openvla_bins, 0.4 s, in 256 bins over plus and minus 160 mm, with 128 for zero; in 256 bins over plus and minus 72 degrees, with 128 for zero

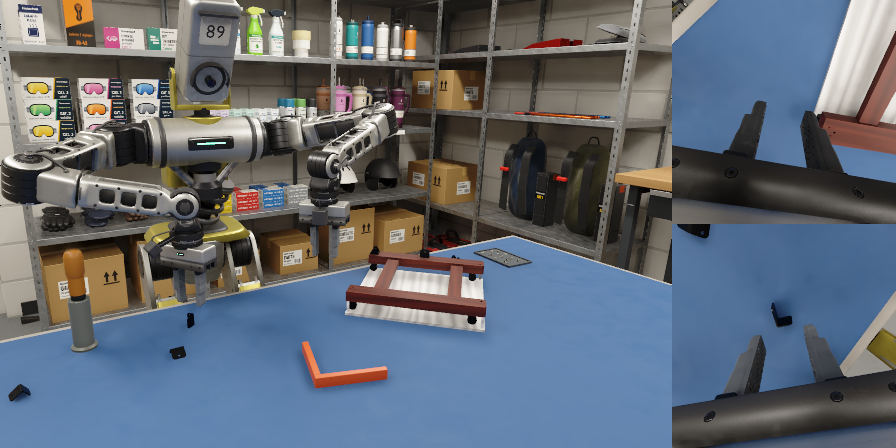R -313 159 1092, -1 96 26, -92 -11 37, 40. L -26 65 1206, 1 95 30, 96 7 -27, 37. Base. Camera 507, 1 -96 -26

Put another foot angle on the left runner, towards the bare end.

127 150 134 128 127 128 87 128 128 128 128 128 128 86 128 128 128
